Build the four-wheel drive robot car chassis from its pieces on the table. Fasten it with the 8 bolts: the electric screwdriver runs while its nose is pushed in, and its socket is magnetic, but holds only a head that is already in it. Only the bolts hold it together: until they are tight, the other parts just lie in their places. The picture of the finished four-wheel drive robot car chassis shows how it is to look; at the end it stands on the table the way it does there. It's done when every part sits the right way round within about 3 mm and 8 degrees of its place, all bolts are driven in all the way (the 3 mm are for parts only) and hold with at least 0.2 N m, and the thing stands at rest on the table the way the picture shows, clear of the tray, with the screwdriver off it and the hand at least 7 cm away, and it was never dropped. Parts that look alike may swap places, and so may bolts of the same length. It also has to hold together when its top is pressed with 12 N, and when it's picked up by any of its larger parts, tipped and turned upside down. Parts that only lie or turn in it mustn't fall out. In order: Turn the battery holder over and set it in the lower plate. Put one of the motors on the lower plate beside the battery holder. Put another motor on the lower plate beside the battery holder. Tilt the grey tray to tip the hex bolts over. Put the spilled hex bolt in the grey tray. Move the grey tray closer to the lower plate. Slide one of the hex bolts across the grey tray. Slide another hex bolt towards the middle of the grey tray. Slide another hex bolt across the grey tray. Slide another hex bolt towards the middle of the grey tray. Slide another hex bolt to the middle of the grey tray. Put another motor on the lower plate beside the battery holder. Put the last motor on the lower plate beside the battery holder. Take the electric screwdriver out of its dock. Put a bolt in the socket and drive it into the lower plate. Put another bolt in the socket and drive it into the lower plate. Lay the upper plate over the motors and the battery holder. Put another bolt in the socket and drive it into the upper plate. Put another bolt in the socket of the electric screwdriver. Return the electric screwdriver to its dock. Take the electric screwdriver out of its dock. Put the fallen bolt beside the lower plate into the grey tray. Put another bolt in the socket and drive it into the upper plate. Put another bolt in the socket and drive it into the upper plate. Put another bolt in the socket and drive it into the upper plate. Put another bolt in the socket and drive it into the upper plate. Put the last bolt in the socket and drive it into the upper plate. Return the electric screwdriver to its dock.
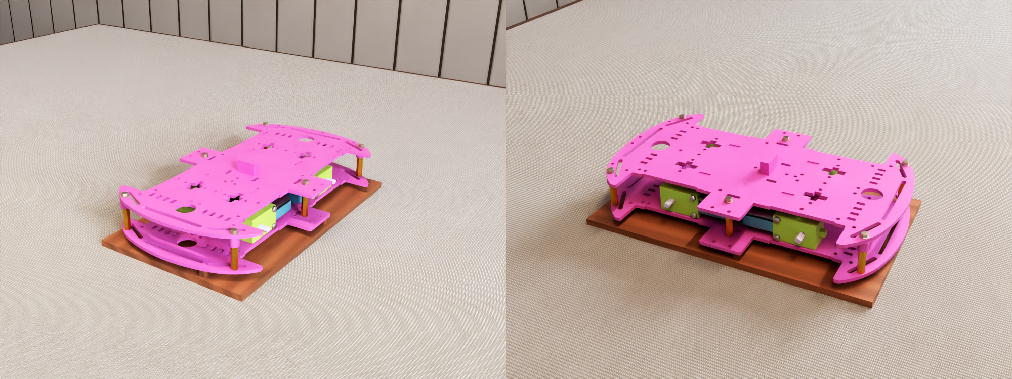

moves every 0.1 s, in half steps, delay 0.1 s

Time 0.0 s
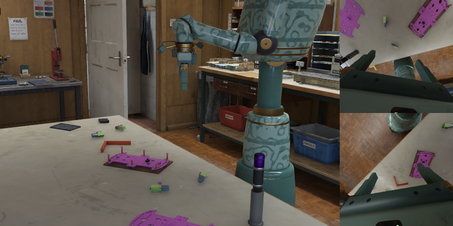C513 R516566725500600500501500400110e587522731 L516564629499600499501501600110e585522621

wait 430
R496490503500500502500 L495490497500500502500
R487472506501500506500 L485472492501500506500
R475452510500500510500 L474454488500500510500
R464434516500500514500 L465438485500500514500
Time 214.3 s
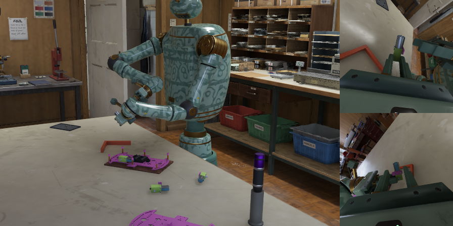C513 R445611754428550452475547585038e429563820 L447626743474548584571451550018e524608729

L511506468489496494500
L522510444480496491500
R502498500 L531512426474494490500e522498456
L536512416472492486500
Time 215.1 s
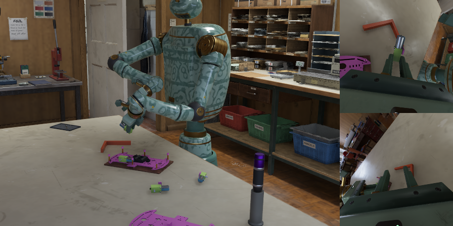C513 R445611754428550452475547585038e429563820 L459631713478579558558463572018e533605711

L535510412470492486500e528482443
L537510411470492486500
L537512411470492486500
L537512411470492486500
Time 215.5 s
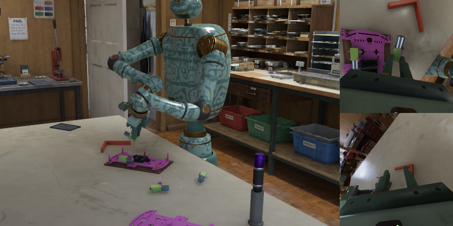C513 R445611754428550452475547585038e429563820 L468633690485593533549478584018e539602700

L537510413470492486500e513488480
L537510411470492486500
L539510411470492486500
L536512418470492486500e508494489
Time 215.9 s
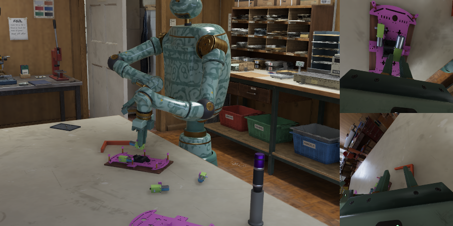C513 R445611754428550452475547585038e429562820 L475635673493599514543491590018e542599695

L531518426474494488500
L521524452483496493500
L511528480491498497500
L503522495
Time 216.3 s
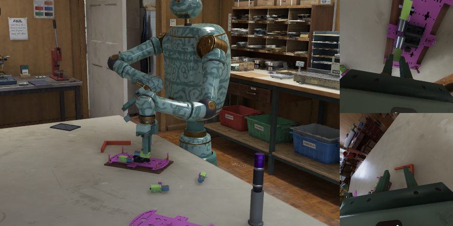C513 R445611754428550452475547585038e429563820 L480640662499600500539501592018e543598694

hold
L500500502
hold
hold
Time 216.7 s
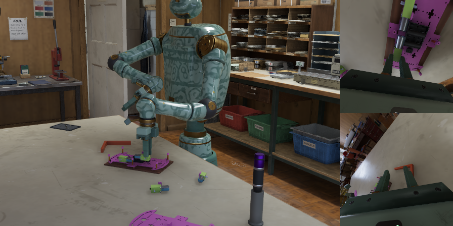C513 R445611754428550452475547585038e429563820 L480642662499600500539501592018e543599695

hold
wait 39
L500504502492500499500
L502514502479500497500
L502518502475500498500
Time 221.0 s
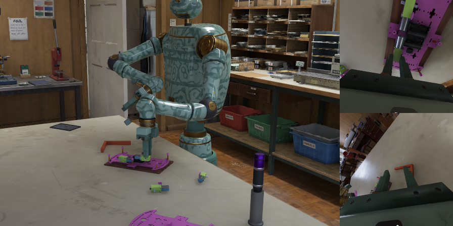C513 R445611754428550452475547585038e429563820 L480643662500600492539507592018e544600696

L500516502484500500500
L500512502492500501500
L502510502
L502508502
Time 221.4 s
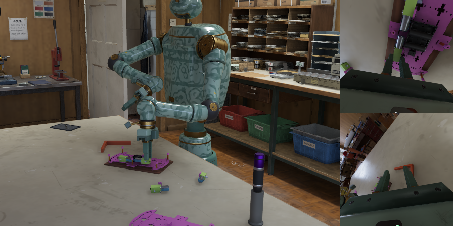C513 R445611754428550452475547585038e429562820 L481646662499599483539516591018e546601697

hold
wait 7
L501502504
hold
hold
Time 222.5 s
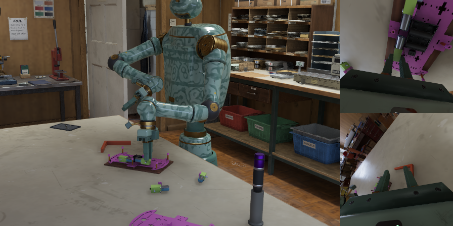C513 R445611754428550452475547585038e429563820 L481646662499599484539515591018e546601697

L503502504
hold
L501500504
L501500504500500498500
hold
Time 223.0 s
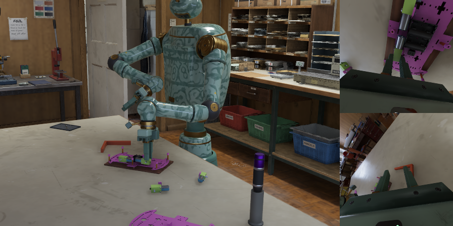C513 R445611754428550452475547585038e429563820 L481646662500599483539515591018e546601697

L499500504
hold
L497500505
hold
